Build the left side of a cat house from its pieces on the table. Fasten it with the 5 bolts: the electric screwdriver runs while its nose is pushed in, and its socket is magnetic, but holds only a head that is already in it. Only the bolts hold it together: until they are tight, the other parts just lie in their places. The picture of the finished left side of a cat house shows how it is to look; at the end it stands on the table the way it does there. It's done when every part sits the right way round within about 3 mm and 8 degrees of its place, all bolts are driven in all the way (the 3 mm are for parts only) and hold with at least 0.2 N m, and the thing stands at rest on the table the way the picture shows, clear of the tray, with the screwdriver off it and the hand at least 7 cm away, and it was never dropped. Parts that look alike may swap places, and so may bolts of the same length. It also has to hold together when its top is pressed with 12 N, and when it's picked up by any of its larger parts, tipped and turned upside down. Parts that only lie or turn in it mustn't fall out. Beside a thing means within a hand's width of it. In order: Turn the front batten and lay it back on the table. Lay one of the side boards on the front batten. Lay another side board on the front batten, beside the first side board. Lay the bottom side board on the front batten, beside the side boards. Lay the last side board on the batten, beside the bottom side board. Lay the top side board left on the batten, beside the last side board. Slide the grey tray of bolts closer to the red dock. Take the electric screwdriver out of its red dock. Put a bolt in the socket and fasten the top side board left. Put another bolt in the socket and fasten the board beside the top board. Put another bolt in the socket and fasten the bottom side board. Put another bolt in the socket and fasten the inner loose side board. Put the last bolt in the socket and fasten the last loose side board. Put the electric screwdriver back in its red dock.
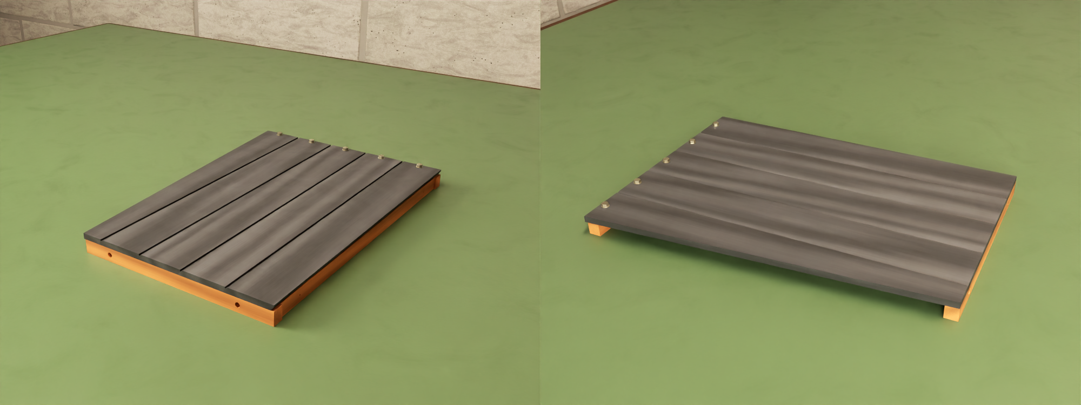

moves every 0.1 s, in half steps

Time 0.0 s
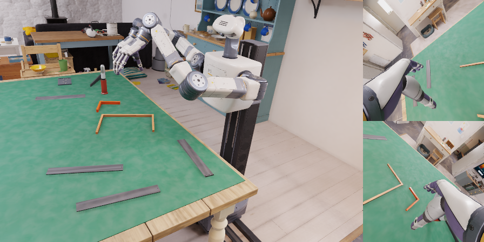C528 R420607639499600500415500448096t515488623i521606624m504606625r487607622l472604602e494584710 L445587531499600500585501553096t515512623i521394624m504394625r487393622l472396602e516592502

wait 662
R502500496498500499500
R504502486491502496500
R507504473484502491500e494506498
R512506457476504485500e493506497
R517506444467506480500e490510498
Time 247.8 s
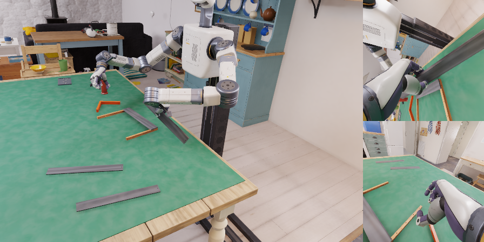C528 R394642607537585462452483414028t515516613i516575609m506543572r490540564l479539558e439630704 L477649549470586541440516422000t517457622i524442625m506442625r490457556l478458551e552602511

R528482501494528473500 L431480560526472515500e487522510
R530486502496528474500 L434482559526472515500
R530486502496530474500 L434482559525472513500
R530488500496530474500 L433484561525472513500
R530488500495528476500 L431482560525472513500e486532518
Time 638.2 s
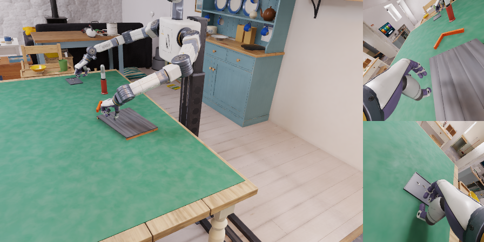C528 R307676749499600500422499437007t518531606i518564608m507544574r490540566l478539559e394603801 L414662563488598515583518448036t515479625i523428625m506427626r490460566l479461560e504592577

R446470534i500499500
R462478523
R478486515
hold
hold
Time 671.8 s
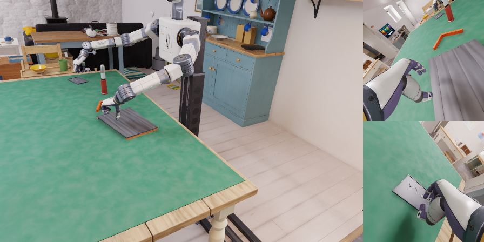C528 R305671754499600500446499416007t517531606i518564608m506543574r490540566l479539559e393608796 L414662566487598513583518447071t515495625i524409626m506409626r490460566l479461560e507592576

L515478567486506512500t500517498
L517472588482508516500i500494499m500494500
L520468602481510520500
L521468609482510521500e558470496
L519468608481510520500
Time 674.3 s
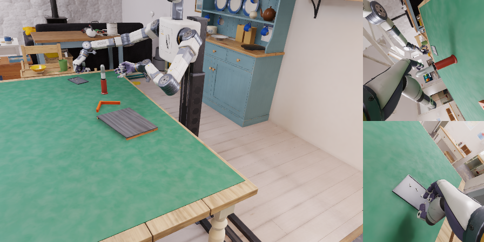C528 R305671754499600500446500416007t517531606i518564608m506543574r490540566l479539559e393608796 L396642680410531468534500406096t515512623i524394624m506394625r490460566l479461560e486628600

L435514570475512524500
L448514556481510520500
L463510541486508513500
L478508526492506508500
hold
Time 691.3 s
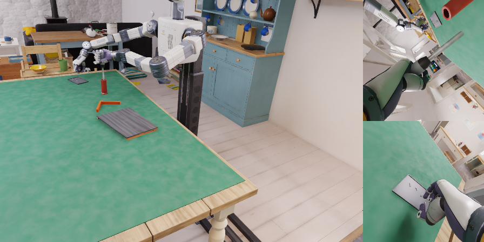C528 R305671754499600500446499416007t517531606i518564608m506543574r490540566l479539559e390598798 L363616660411510456543490410000t535437603i520462568m505463568r491467564l479469561e474604602

R515500561500508500500 B500500521
R513498556500508500500 B500500519
R511500550500508500500 Lr500492488 B500500518
R509500545500506500500 B500500515
R508500538500506500500 Lm501492489r500492489 B500500513
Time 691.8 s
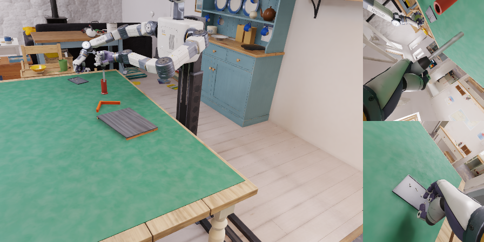C528 R305671754499600500446499416007t517531606i518564608m506543574r490540566l479539559e388592796 L367616650414510450549490414000t535437603i520462568m505463568r491468563l478469561e482604601

R506500531 B500500510
R504500521 B500500507
R503500512500502500500 B500500504
Lr499491490
hold
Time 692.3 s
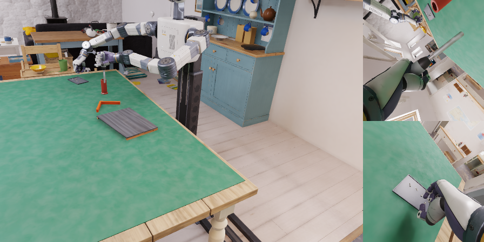C528 R305671754499600500446500416007t517531606i518564608m506543574r490540566l479539559e386588796 L369617647415510448551490415000t535437603i520462568m506463568r491468563l478469561e485604600

hold
Lm500492489
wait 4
Lr499491490
Lm499492488
hold
Ll499490488
hold
Li501491488
Lm500492488
hold
Lr499492489
hold
R500498500t500499500i500500499
R501496498500504496500
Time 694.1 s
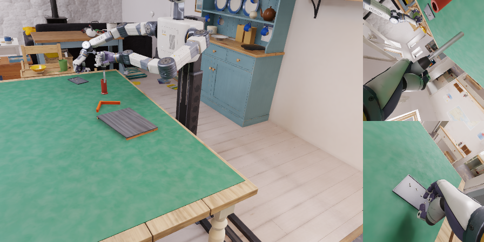C528 R305671754499600500446500416007t517531606i518563608m506543574r490540566l479539559e386588796 L369617647415510448551490415000t535437603i520462568m505463568r490467564l478469561e485604600

R500490496499508491500 Lm501492488
R501484494500512485500 Ll499491487
R501478494502516481500
R502476490500522478500
R500474489501526477500
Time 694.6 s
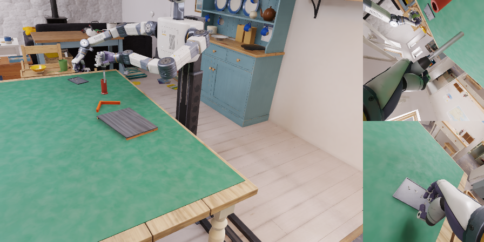C528 R305667753510599500438506422008t517531606i518564607m506543574r490540566l479539559e385588794 L369617647415510448551489415000t535437603i520462568m506463568r490467564l478469561e485604600

R501474487503528477500 Lm500492488r500492488
R501476487505530478500
R502478490506532481500
R502482490507532483500
R502484490508534486500
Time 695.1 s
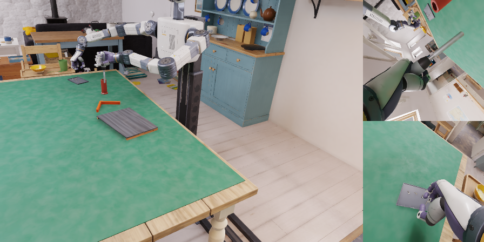C528 R306661750529596498421523443008t517531606i518564607m506543574r490540566l479539559e384587793 L369617647415510448551490415000t535437603i520462568m506463568r491468563l478469561e485604600

R501488492508536486500
R503490493507536488500
R502492490508536491500
R503494493509536493500
R503496493509538493500 Lm499492488
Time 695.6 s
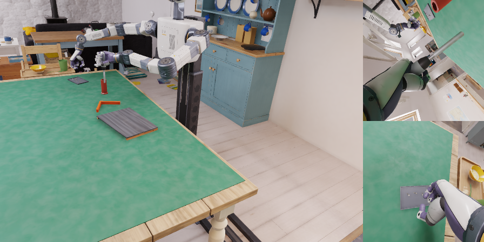C528 R307659747537593494410534471008t517531606i518564607m506543574r490540566l479539559e383586792 L369617647415510448551489415000t535437603i520462568m506463568r491468563l478469561e485604600

R503498493507538494500 Lr499492490
R503500493506538496500 Ll500490487
R503502493508536497500
R505502493508536497500 Lm500492488
R505504493507536499500
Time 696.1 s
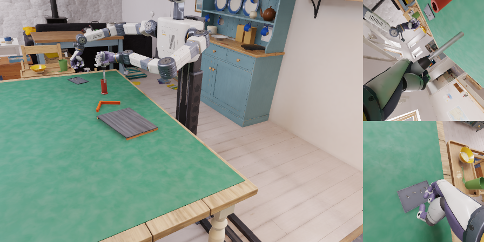C528 R307659745537592488407538504008t517531606i518564607m506543574r490540566l479539559e383586792 L369617647415510448551489415000t535437603i520462568m505463568r491468563l479469561e485604600

R505504493507538499500
R503504493506538501500
R505506493506538501500 Ll499491487
R504508495508536501500
R505512493508538501500
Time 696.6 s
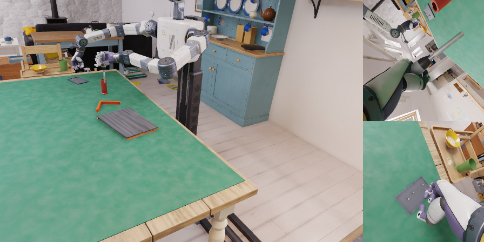C528 R308660744531593482414536535008t517531606i518564607m506543574r490540566l479539559e382588790 L369616647415510448551490415000t535437603i520462568m505463568r491468563l478469561e485604600

R505512493507538503500 Lr499491491
R505512493507538505500
R505512493507538505500
R505512493507538505500 Lm501492488
R504512495507538505500
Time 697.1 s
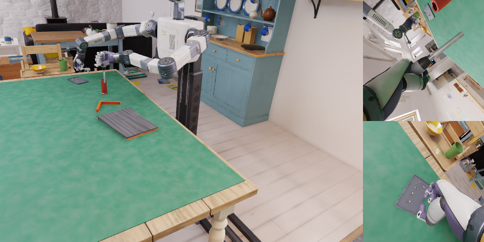C528 R309663742521595478429530564008t517531606i518564607m506543574r490540566l479539559e381592788 L369616647415510448551489415000t535437603i520462568m505463568r491467564l478469561e485604600

R505514493507538505500
R505516493508538506500
R505518493508538508500 Lm500492488r499492489
R505516493508538508500
R505518493508538508500e493520475
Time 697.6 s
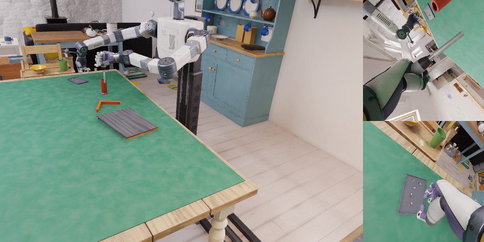C528 R309667741509597479451523584008t517531606i518564607m506543574r490540566l479539559e380598783 L369617647415510448551489415000t535437603i520462568m506463568r491467564l478469560e485604600

R506518492509538508500
R506518492509538508500
R506518492509538510500
R505518493509536510500 Li500491489
R506520492511536511500 Lr499492488
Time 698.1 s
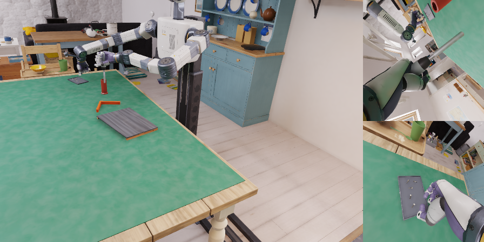C528 R310671740495599485480514597008t517531606i518564607m506543574r490540566l479539559e379604776 L369617647415510448551490415000t535437603i520462568m506463568r491467564l478469560e485604600

R506520492511536511500
R504520491510536513500
R504520491510534513500
R506522492512534512500 Lm499492488
R506520492511534511500
